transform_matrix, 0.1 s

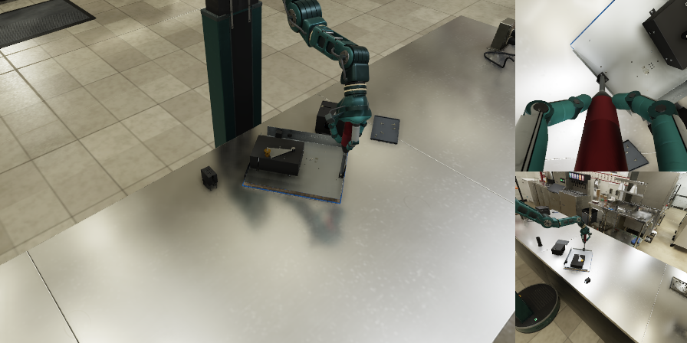R 644 -188 166, 1 0 -100, -80 60 -1, 28, tips 0 -22 152, 21 12 151, -19 11 152. Base. Camera 1154 -1002 932, -54 48 -69, 67 74 0
matrix: -0.602 -0.798 0.012 0.644 -0.798 0.602 -0.001 -0.188 -0.006 -0.010 -1.000 0.166; gripper: 0.028; thumb: 0.000 -0.022 0.152; index: 0.021 0.012 0.151; middle: -0.019 0.011 0.152
base: 0.000 0.000 0.000

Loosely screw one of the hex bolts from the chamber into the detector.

matrix: -0.602 -0.798 0.012 0.644 -0.798 0.602 -0.001 -0.188 -0.007 -0.010 -1.000 0.167; gripper: 0.013; thumb: 0.000 0.005 0.137; index: -0.008 -0.010 0.129; middle: 0.010 -0.012 0.129
